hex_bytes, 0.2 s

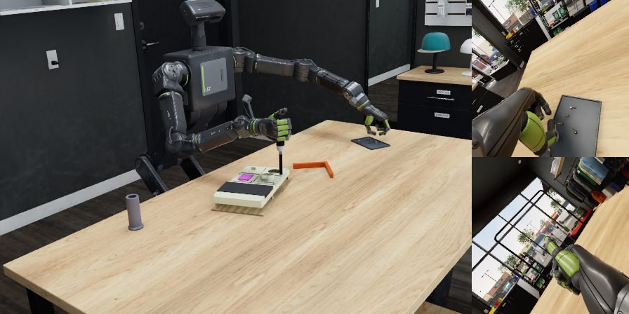R 181 494 1785, 99 -8 -6, -7 -9 -99, 0, tips 65 95 80, 22 34 70, 5 29 64, -11 28 64, -28 40 72. L 566 703 2232, 3 100 -7, -94 5 35, 2, tips 18 -35 106, 18 -59 108, 7 -44 74, -10 -40 66, -21 -39 59. Base. Camera 731, -2 32 95, 100 6 0

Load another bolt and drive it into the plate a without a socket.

828802806800800800FFF80080080080080080080080080080080080080080080084C80084A7FC7FB843FB5800800800800800800800800800800800800800800800800800800
